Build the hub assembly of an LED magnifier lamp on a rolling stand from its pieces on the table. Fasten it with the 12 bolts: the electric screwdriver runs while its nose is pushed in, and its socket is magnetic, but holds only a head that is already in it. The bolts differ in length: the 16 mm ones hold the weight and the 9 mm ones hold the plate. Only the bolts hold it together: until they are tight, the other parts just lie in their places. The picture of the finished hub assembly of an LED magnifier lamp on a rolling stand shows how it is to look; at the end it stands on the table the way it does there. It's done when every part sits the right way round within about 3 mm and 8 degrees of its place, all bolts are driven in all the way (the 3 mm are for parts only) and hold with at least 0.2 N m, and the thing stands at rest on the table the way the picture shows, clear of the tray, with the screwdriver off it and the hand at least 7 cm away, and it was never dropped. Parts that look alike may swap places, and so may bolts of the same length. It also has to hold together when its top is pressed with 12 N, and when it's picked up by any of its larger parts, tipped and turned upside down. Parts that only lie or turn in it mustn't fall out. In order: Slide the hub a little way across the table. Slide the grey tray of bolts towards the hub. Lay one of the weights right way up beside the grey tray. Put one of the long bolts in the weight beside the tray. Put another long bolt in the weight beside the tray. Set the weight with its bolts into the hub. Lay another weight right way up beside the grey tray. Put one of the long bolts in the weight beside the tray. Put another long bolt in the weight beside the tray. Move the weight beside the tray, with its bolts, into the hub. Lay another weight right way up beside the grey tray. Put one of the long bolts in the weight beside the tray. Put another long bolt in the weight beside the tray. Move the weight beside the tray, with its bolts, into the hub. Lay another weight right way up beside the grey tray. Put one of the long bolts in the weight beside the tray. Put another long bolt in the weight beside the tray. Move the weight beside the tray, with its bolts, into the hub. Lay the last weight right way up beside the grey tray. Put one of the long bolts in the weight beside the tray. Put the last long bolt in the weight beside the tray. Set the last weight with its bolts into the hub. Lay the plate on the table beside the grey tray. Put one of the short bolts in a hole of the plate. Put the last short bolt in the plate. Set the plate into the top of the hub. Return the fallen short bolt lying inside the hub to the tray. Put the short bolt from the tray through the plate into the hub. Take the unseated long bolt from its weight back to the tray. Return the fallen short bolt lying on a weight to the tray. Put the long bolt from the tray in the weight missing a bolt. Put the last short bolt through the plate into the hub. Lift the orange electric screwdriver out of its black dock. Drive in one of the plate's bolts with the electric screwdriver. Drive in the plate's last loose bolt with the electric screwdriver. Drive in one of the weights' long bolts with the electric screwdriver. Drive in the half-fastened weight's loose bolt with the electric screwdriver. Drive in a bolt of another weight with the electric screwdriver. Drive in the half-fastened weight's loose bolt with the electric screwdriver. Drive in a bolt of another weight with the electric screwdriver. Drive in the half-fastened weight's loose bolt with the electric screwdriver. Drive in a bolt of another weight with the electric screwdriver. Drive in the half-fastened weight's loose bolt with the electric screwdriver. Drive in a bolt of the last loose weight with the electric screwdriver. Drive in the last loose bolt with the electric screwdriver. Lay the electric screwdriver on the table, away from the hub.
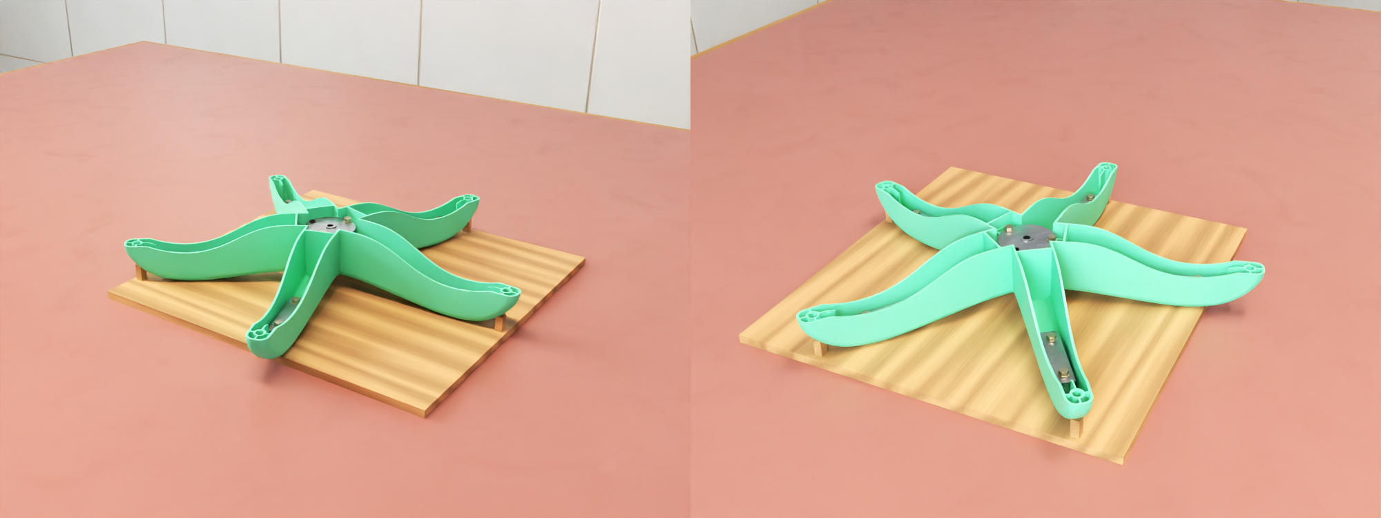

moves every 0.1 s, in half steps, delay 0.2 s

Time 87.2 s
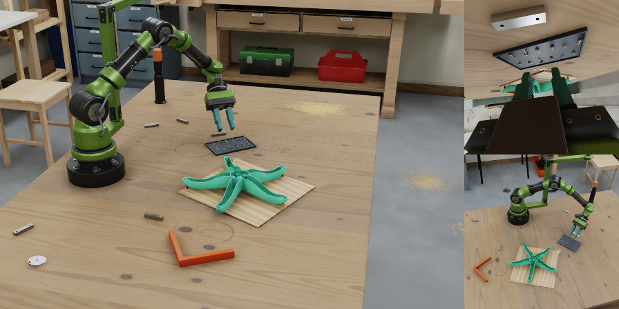C526 R494693689520571432596500529032e443607679

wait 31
R501502498500500500478
R501508498500498500500
R500514500
R500518500500498500500
R500518500
R498518499
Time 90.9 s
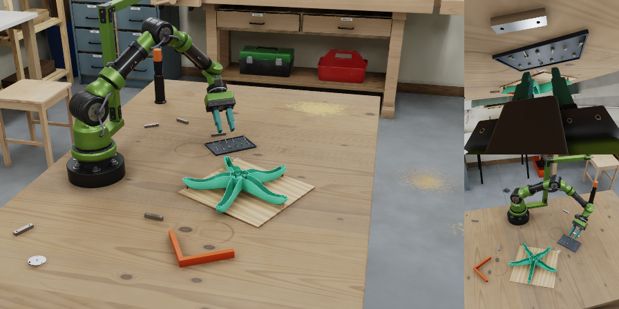C526 R495695689521571432596500529032e443608679

R500516500
R500514500
R500512500
R500512500
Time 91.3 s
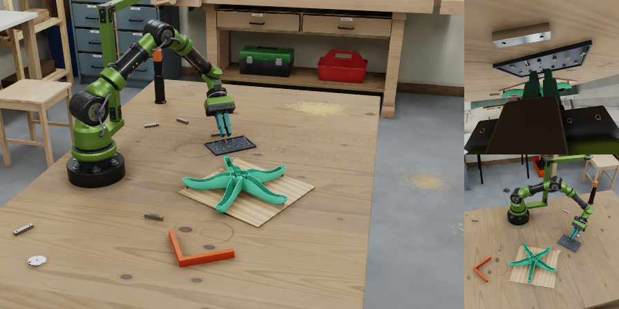C526 R494699689521571432595501530010e444610680

R500510500
R500508500
R500508500
R500508500
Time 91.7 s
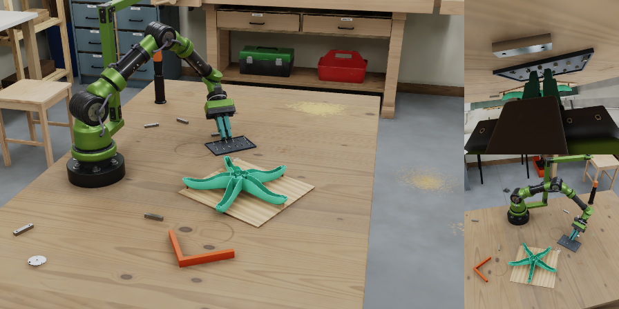C526 R494701689521571432595501530010e445611681

R500506500
hold
R500502500500500500490
hold
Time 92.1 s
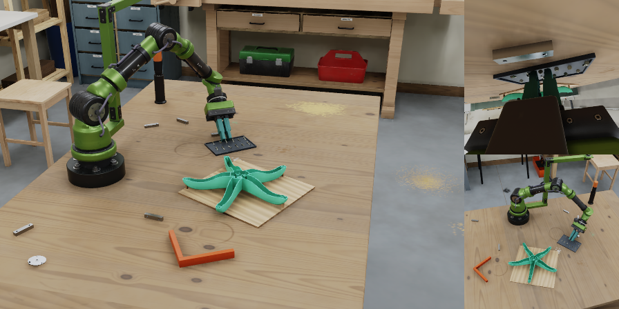C526 R494703689521571432595500530010e445612681

hold
hold
hold
hold
hold
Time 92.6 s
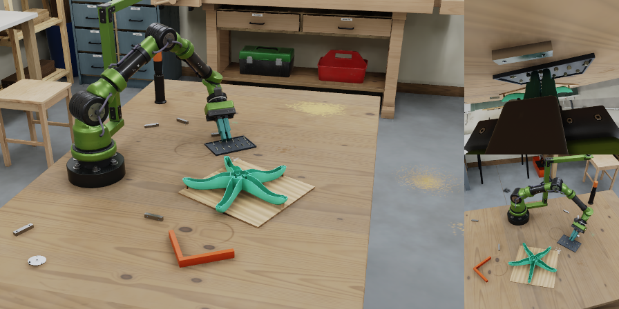C526 R495703689521571432595500530006e445612681

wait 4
Re479498520
hold
hold
hold
R500498500
